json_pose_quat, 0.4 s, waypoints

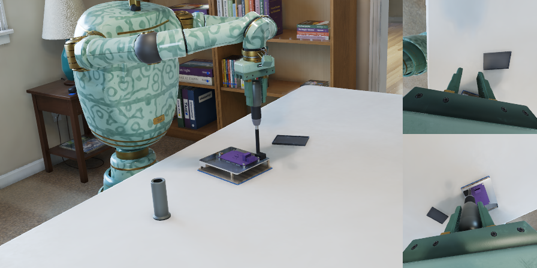R 621 -74 990, -1 0 -100, -34 -94 0, 35. L 460 189 921, 0 0 -100, 100 0 0, 34. Base. Camera 1507 -1424 1476, -59 73 -34, 79 61 -8
{"right": {"position": [0.621, -0.074, 0.990], "rotation": [0.001, -0.985, 0.173, 0.007], "gripper": 0.035}, "left": {"position": [0.460, 0.189, 0.921], "rotation": [0.001, -0.707, -0.707, 0.002], "gripper": 0.034}, "base": [0.000, 0.000, 0.000]}

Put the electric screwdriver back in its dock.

{"right": {"position": [0.593, -0.211, 1.029], "rotation": [0.003, -0.956, 0.295, 0.002], "gripper": 0.026}}
